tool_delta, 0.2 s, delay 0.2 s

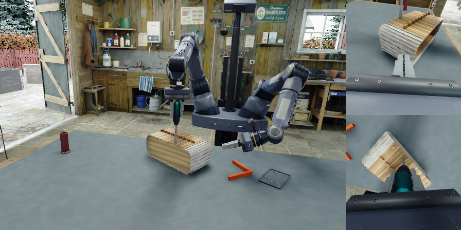R 26 301 1062, 1 100 -2, -99 1 -15, 31. L 255 442 1039, -92 35 18, 19 0 98, 2. Base. Camera 567, 1 28 96, 100 -3 0

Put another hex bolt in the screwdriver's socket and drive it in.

R500500503501500500469 L520497521523518494498
